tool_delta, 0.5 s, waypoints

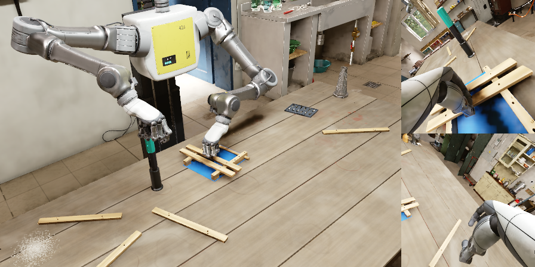R -185 571 961, 0 100 0, 89 0 -46, 22, tips 15 24 122, 17 78 123, 7 47 81, -11 43 71. L -13 836 1252, -1 100 0, 64 1 77, 0, tips 19 -44 122, 20 -57 123, 7 -47 80, -11 -43 71. Base. Camera 876, -4 50 87, 100 7 0

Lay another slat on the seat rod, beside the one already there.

R500501500500500500499t500500500i499501500m500500500r500500500 L502501503500500500501t501487494i502513493m500500493r500500495 B500500500
